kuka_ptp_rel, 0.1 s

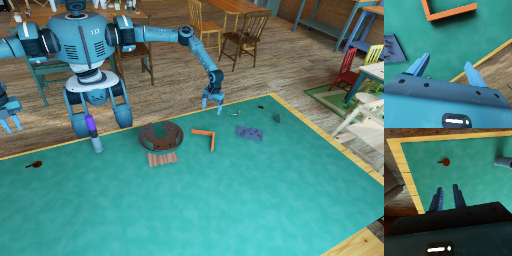R joints 89 67 -84 107 -89 95 30, 430 -332 252, 0 0 -100, -17 99 0, 24. L joints 94 70 -120 67 -77 67 -65, 445 563 108, 0 -1 -100, -85 -53 1, 85. Torso joints 416. Base. Camera 1315 -30 876, -66 36 -66, 43 90 6

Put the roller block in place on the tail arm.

L: PTP_REL {A1 -1.75, A2 0.19, A3 0.33, A4 -2.88, A5 1.52, A6 -0.63, A7 -1.78}
